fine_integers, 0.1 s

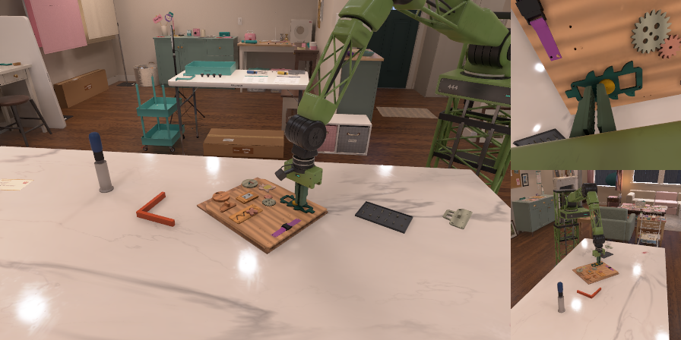R 962 -171 23, 0 1 -100, 2 -100 -1, 7. Base. Camera 1661 376 593, -60 -65 -45, -74 68 0
96235,-17141,2344,-31295,-329,-64,663,0,0,0

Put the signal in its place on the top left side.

96235,-17139,2344,-31290,-333,-63,2164,-5,9,-1
